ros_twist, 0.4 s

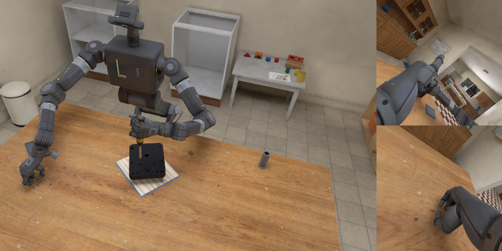R 686 -213 27, 0 0 -100, 93 -37 0, 3, tips 17 34 107, 18 61 108, 6 43 74, -10 41 66, -22 39 60. L 491 185 380, -23 -97 12, -96 20 -19, 0, tips 66 -95 79, 21 -34 65, 6 -30 59, -11 -27 54, -29 -43 71. Base. Camera 1317 625 1126, -75 -17 -65, -27 96 7

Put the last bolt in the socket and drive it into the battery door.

right_twist: {linear: {x: 0.003, y: 0.003, z: -0.011}, angular: {x: 0.00, y: 0.00, z: 0.03}}
right_gripper: {position: 0.003}
right_thumb: {thumb_x: 0.000, thumb_y: 0.000, thumb_z: 0.000}
right_index: {index_x: 0.000, index_y: 0.000, index_z: 0.000}
right_middle: {middle_x: 0.000, middle_y: 0.000, middle_z: 0.000}
right_ring: {ring_x: 0.000, ring_y: 0.000, ring_z: 0.000}
right_little: {little_x: 0.000, little_y: 0.000, little_z: 0.000}
left_twist: {linear: {x: 0.000, y: 0.000, z: 0.000}, angular: {x: 0.00, y: 0.00, z: 0.00}}
left_gripper: {position: 0.001}
left_thumb: {thumb_x: 0.000, thumb_y: 0.000, thumb_z: 0.000}
left_index: {index_x: 0.000, index_y: 0.000, index_z: 0.000}
left_middle: {middle_x: 0.000, middle_y: 0.000, middle_z: 0.000}
left_ring: {ring_x: 0.000, ring_y: 0.000, ring_z: 0.000}
left_little: {little_x: 0.000, little_y: 0.000, little_z: 0.000}
cmd_vel: {linear: {x: 0.000, y: 0.000}, angular: {z: 0.000}}
